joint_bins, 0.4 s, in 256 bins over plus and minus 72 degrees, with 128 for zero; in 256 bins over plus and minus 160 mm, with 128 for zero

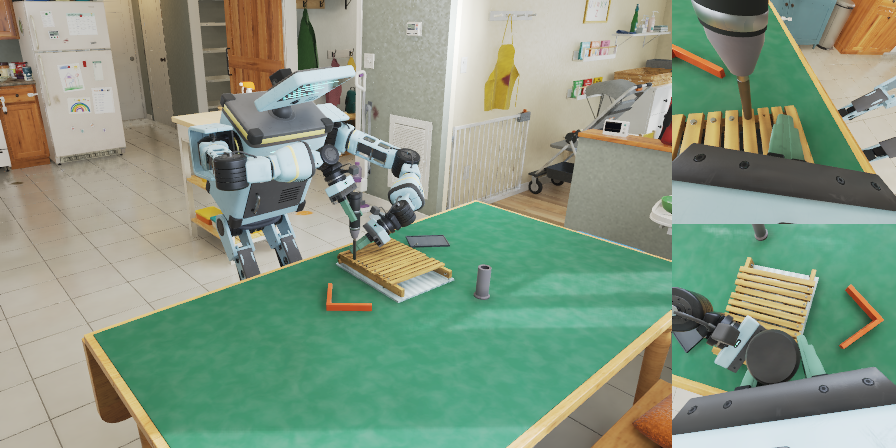R joints 122 22 -90 110 -115 76 -114, 525 3 202, 47 22 -85, 43 -90 0, 36. L joints 100 33 -94 82 -42 57 -89, 482 30 61, -32 -78 -53, -92 38 0, 0. Torso joints 388. Base. Camera 1716 -1017 804, -73 57 -37, 62 78 0

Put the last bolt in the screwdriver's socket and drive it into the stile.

120 128 136 128 124 135 124 61 128 128 128 128 128 128 128 0 129 128 128 128
